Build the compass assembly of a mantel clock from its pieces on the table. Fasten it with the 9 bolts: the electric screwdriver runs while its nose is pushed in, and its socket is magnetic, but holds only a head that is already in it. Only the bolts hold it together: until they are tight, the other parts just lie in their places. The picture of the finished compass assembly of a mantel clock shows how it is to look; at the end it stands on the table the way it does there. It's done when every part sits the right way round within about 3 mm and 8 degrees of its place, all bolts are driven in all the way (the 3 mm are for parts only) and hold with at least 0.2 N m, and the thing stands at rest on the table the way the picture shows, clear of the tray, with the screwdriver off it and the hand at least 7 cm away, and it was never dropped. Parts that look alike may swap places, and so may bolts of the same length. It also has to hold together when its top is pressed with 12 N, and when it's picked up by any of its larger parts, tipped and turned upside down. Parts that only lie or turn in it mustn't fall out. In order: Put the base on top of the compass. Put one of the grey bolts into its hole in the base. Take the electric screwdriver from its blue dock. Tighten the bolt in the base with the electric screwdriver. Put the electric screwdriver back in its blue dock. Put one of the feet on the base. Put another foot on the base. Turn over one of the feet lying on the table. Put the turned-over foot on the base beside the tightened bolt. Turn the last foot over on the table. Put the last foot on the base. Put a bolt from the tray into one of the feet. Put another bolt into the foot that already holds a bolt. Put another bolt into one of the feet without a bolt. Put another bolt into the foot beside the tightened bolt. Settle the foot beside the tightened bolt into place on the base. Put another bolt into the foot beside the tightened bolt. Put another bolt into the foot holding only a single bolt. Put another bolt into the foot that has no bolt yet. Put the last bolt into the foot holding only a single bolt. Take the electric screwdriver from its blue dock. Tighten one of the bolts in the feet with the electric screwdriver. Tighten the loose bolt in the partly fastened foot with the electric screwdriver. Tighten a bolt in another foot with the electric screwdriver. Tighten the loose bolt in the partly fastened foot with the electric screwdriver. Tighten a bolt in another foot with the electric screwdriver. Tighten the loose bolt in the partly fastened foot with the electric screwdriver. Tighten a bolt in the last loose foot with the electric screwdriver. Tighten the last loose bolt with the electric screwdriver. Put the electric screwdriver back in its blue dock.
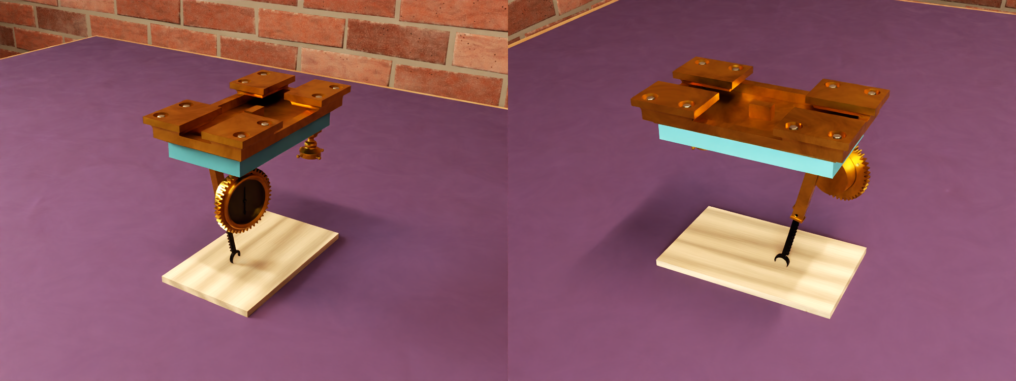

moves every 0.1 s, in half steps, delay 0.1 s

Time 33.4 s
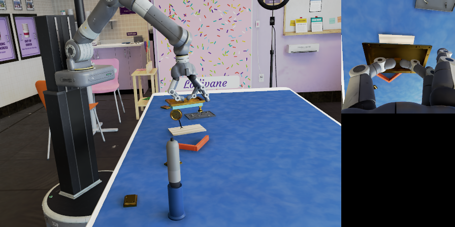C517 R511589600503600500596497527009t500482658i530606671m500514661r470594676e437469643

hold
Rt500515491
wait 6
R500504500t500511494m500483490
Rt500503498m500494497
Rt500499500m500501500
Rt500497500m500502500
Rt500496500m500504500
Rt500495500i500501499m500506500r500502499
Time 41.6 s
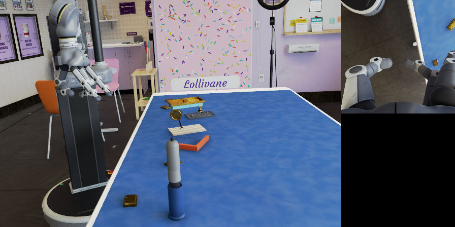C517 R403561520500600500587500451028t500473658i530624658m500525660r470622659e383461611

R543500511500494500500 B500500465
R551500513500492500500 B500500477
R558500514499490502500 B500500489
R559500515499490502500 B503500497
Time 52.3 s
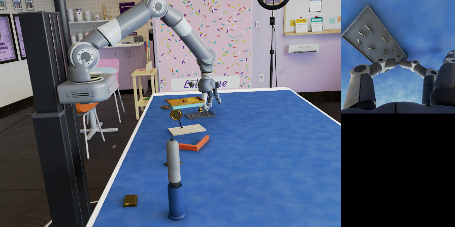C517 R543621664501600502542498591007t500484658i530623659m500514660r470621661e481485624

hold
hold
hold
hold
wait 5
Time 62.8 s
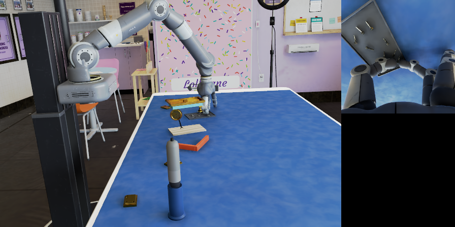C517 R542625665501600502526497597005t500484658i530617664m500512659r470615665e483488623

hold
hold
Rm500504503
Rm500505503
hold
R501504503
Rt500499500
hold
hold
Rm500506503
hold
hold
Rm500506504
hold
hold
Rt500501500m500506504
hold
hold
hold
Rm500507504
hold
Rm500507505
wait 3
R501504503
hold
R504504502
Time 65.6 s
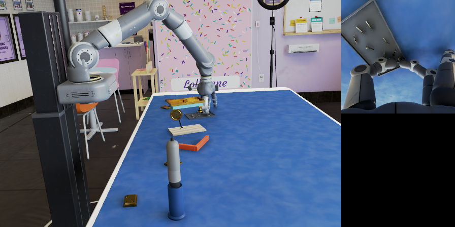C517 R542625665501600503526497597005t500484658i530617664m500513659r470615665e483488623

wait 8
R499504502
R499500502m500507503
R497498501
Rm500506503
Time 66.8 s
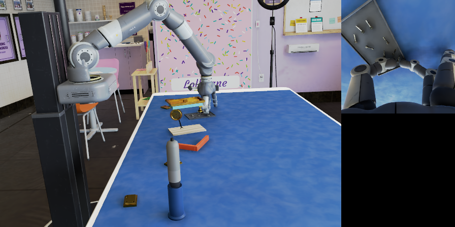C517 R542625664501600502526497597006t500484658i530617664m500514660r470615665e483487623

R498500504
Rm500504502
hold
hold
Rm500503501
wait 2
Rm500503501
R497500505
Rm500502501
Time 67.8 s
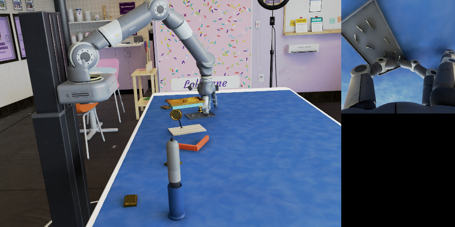C517 R542625664501600502526498597006t500484658i530617664m500514660r470615665e483487623

R497498505
hold
hold
Rm500502501
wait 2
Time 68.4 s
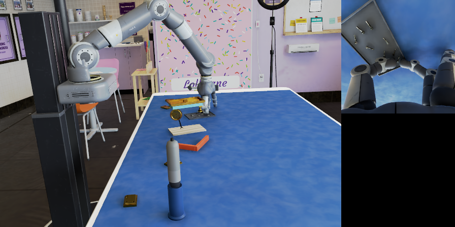C517 R542625665501600502526498597006t500484658i530617664m500513660r470615665e482487624

hold
hold
Rt500505500i500508493m500496501r500510492
Rm500495500
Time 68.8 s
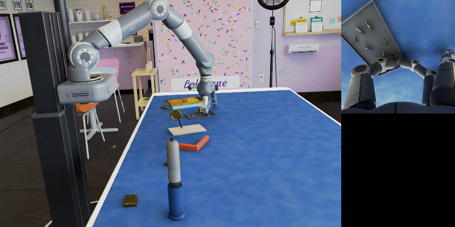C517 R542624665501600502526498597006t500485658i530618663m500514660r470617664e482487624

Rm500495500
Rt500504500i500503497m500495500
Rt500501499i500499500m500497498r500501499
Ri500497503r500498502
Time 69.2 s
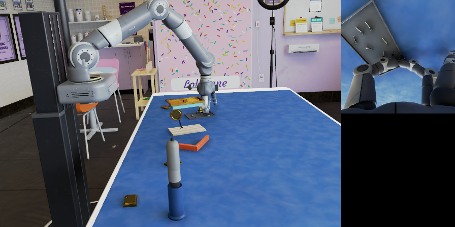C517 R542624665501600502526498597000t500488659i530622659m500511661r470623659e482487624

Ri500497503r500496503
Ri500498501r500496503
R500500500i500498502m500498499r500497502
hold
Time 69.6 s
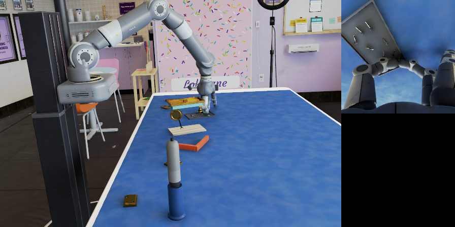C517 R542625665501600502526498597000t500487658i530615665m500510660r470613666e482487624

Ri500501499r500503498
Rr500504497
Rm500497499
hold
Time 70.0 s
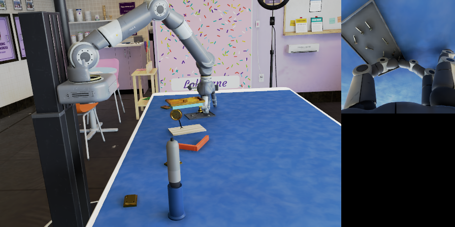C517 R542625665501600502526498597000t500487658i530613667m500510660r470615666e482487624

hold
Ri500503498m500498499r500501499
Rt500501500i500501499m500500499r500501500
Rt500499500m500501500
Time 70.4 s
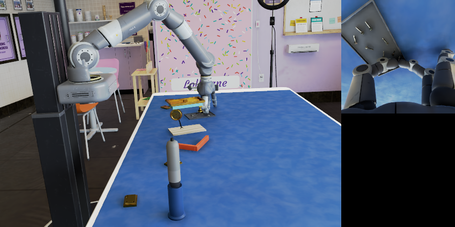C517 R542625665501600502526498597000t500487658i530613667m500510660r470614666e482487624

Rt500497500m500503500r500501499
Rt500496500i500502499m500504500
Ri500506495m500503500r500503498
hold
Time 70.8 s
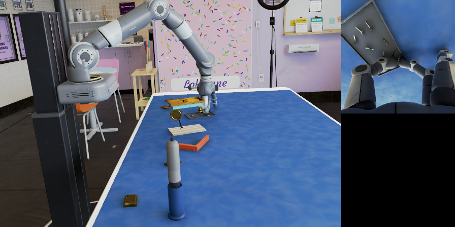C517 R542625665501600502526498597006t500484658i530613667m500513660r470617664e482487624

Rm500502501
hold
hold
hold
Rm500502501
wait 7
R500500500500504500500
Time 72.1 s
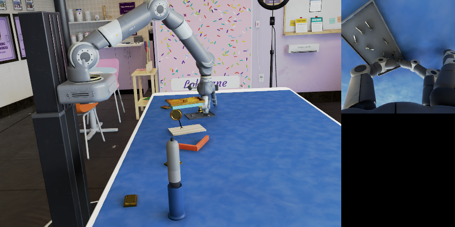C517 R542625665501600502526498597007t500484658i530616664m500514660r470618663e482487624

R501502503500512500500
R500502504500514500500
hold
hold
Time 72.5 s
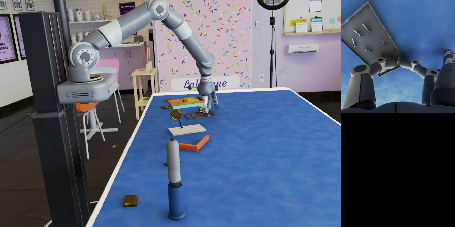C517 R542625666501600502533498594006t500484658i530616664m500514659r470618663e482487625

hold
hold
hold
Rm500503502
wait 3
R501500498
hold
R501502498m500503502
hold
hold
Rm500502502
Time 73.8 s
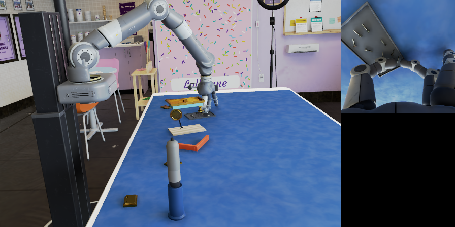C517 R542624665501600502533497594008t500484658i530616664m500515660r470618663e482487624

hold
hold
hold
hold
hold
R501502498
hold
Rm500501502
hold
hold
Rm500501501
hold
hold
hold
hold
hold
hold
hold
Rm500501500
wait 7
Rt500502500i500506496m500499501r500505495
Rt500505500i500509493m500495500r500507494
hold
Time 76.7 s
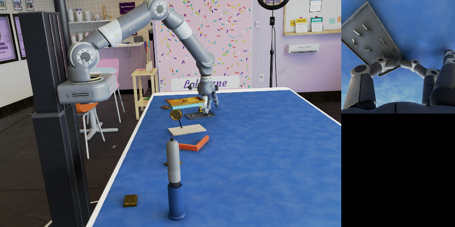C517 R542625665501600502533497594005t500485658i530621660m500513660r470619662e482487624

Rt500505500m500495500
Rt500504500m500495500r500503497
Rt500501499i500499501m500497499r500499500
Ri500496503m500497498r500497503
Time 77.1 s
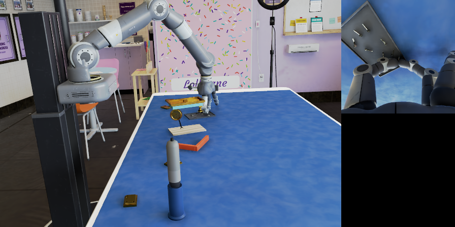C517 R542625665501600502533497594000t500488659i530624657m500510661r470622659e482487624

Ri500495505r500497503
Rt500501498i500495504r500498501
Ri500493505m500498498r500498502
Ri500494505
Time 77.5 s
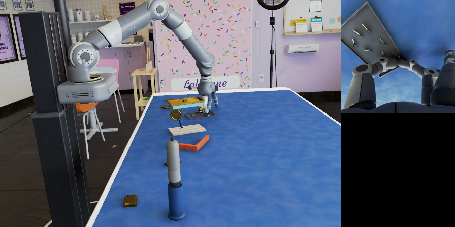C517 R542625665501600502533498594000t500487658i530618662m500510660r470615665e482487624

Ri500494504r500501499
Ri500495503
Ri500498501
Ri500498501
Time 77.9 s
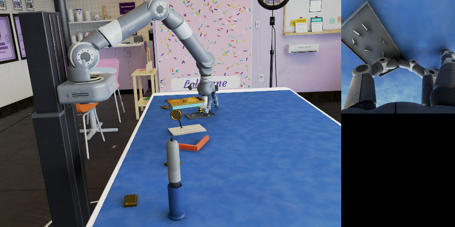C517 R542625665501600502533498594000t500487658i530611667m500510660r470613667e482487624

hold
R498498499
R498490499t500502499i500498501m500497499r500503498
R499482497498502499500i500497502
R493480497498518495500i500497502r500502498
R480482495499538488500i500497502r500500499
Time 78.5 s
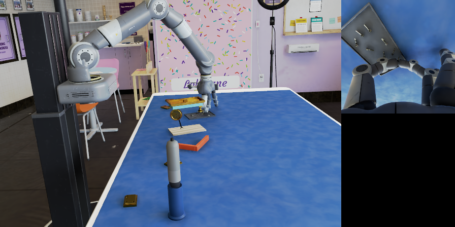C517 R542622665502600501535498594000t500487658i530609669m500510660r470614666e480484625

R469488495497556483500
R465494495495566482500i500498501
R462496496491570482500m500497498
R462496496488570483500r500505496e419496597
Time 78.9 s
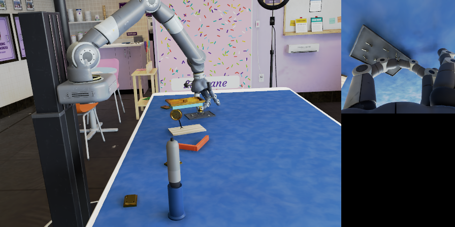C517 R535620663513599495572494569000t500487658i530606670m500510660r470608670e467477638

R461498497485570484500
R463500498483570485500
R466498497479570488500
R467498495477570492500
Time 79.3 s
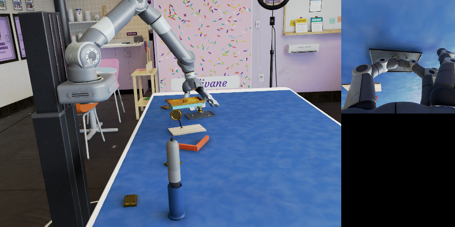C517 R527620662517596476597489523000t500487658i530605671m500510660r470608670e451482657

R467500495478570494500
R469502496479568497500
R471500495478568501500
R471500495478568505500
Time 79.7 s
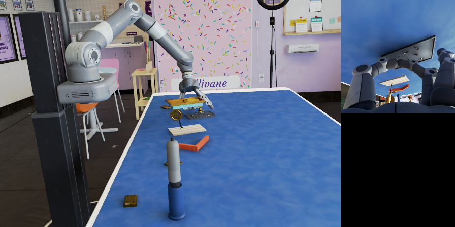C517 R519619661502590457595484472000t500487658i530605671m500510660r470608670e448494667

R472502494479568508500
R471502491480568510500
R469502490482568514500
R469502490486568516500
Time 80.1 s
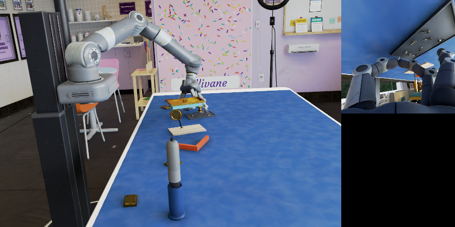C517 R511619660468581451565481427000t500487658i530605671m500510660r470608670e456507667

R473506492489564515500
R477510492491554515500
R486516493495534511500
R494520495499514506500
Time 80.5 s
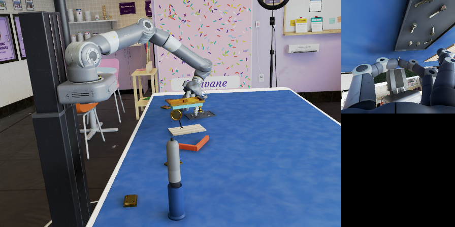C517 R506621659444574462534479408000t500487658i530605671m500510660r470608670e466515662

R496514498
hold
hold
hold
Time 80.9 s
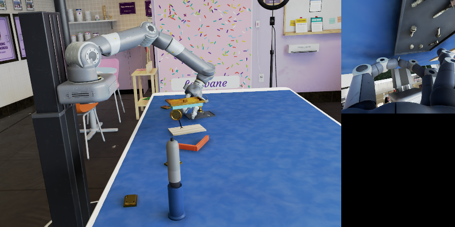C517 R506623658443573463533480408000t500487658i530605671m500510660r470608670e467516661

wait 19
R503500499
R505502498
R507504499
R508504502
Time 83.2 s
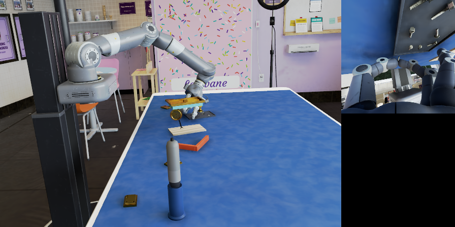C517 R507623658443573463533480408000t500487658i530605671m500510660r470608670e467517661

R510502502
R510500502
R512496503
R511494505
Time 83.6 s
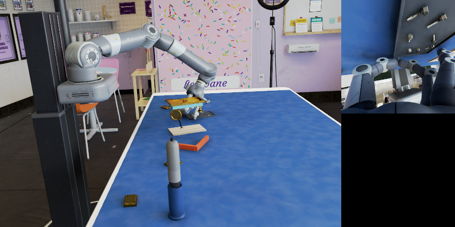C517 R509623659443573463533480408000t500487658i530605671m500510660r470608670e469519660

R509494504
R509496504
R508496502
R504498502m500497499
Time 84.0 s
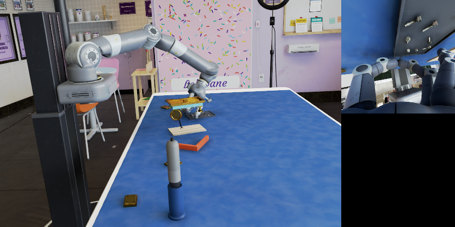C517 R511622660443573463533480408000t500488658i530605671m500509659r470608670e470520659

R497496501
R492490498
R490480498501500498500t500502499
R486472496503502495500
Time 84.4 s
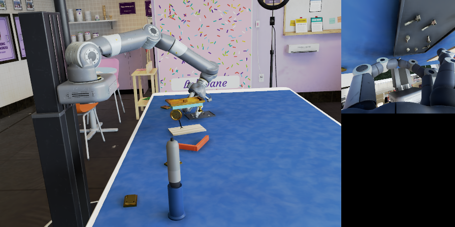C517 R510620660443573463533480408000t500488658i530605671m500509659r470608670e469517660

R487468490507504486500
R492468485515506472500
R495468482520508463500
R499470479522508457500e423390504
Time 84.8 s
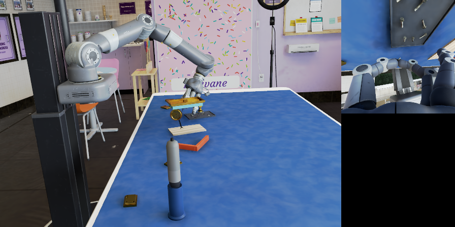C517 R508614658454584472527483405000t500488658i530605671m500509659r470608670e458497661

R501472478527506453500e413398501
R501472478527506453500
R500474480524504458500
R501482483519502465500
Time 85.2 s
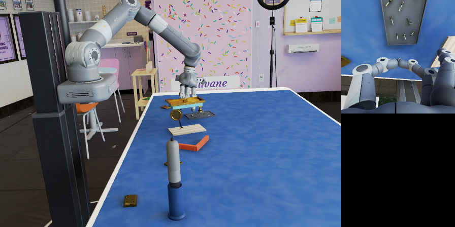C517 R509608653484598492518495402000t500488658i530605671m500509659r470608670e442476658

R500488487511500476500
R499492493506500487500
hold
hold
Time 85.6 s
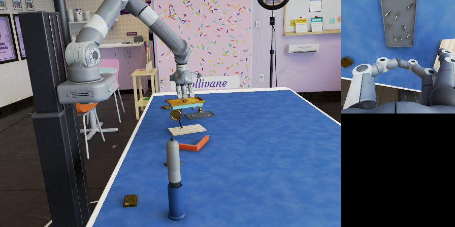C517 R509606651499600501517501401000t500488658i530605671m500509659r470608670e438469655

hold
hold
hold
hold
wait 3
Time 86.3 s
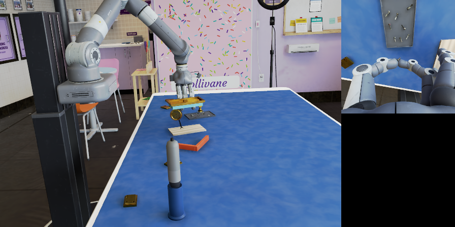C517 R509606651499600500517501401000t500488658i530605671m500509659r470608670e438469655

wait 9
R501494498
R501482498
R500464500
R497446501e470474488
R496434498
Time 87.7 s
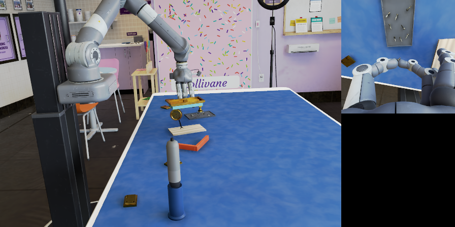C517 R509600651499600501517501401000t500488658i530605671m500509659r470608670e434465653

R499426497
R502424496500500500500
R501428498
R505440485502500501500
